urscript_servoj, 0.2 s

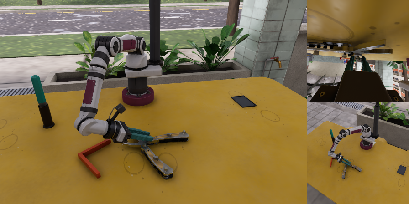R joints 25 71 71 8 107 -6, 389 -4 40, -22 85 -48, -97 -26 0, 22. Camera 1041 -95 548, -87 15 -48, 17 99 0
servoj([0.4416, 1.2438, 1.2334, 0.1327, 1.8728, -0.1099])
rq_move(186)

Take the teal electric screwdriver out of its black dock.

servoj([0.4415, 1.2300, 1.2424, 0.1302, 1.8778, -0.1091])
